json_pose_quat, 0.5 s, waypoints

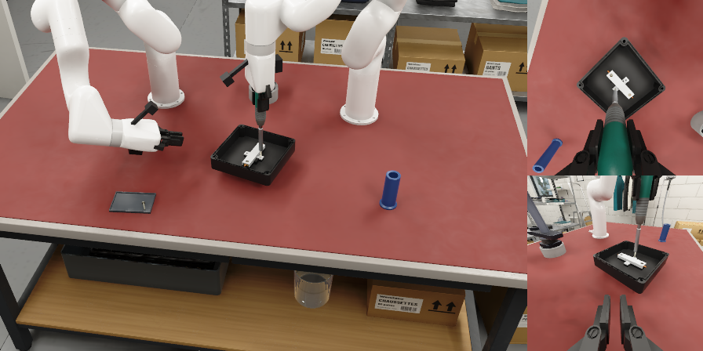R 428 -194 875, -40 86 -32, 90 43 0, 12. L 392 50 1005, 1 0 -100, -87 -50 -1, 30. Camera 1718 254 1869, -76 -11 -64, -15 99 0
{"right": {"position": [0.428, -0.194, 0.875], "rotation": [0.494, -0.434, -0.685, -0.314], "gripper": 0.012}, "left": {"position": [0.392, 0.050, 1.005], "rotation": [0.001, -0.866, 0.501, -0.005], "gripper": 0.030}}

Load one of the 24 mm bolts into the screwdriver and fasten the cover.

{"left": {"position": [0.391, 0.050, 1.002], "gripper": 0.000}}
